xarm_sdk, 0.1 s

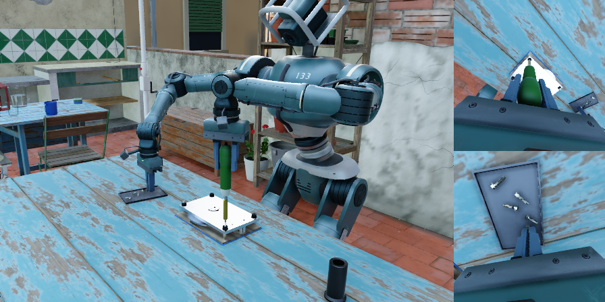R 450 -331 15, 0 0 -100, -9 -100 0, 4. L 464 99 220, 0 0 -100, 50 -87 0, 34. Base. Camera 1112 856 567, -62 -72 -30, -76 65 1
right.set_servo_cartesian([450.1, -330.5, 15.1, -180.0, 0.0, -5.4])
right.set_gripper_position(27)
left.set_servo_cartesian([464.0, 99.4, 219.8, -180.0, -0.3, 29.7])
left.set_gripper_position(264)
base.move(0.0, 0.0, 0.0)

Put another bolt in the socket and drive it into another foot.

right.set_servo_cartesian([450.6, -330.7, 14.0, -179.9, -0.1, -5.3])
right.set_gripper_position(0)
left.set_servo_cartesian([465.4, 99.5, 216.8, -179.9, -0.4, 29.7])
left.set_gripper_position(0)
base.move(0.1, 0.0, 0.0)
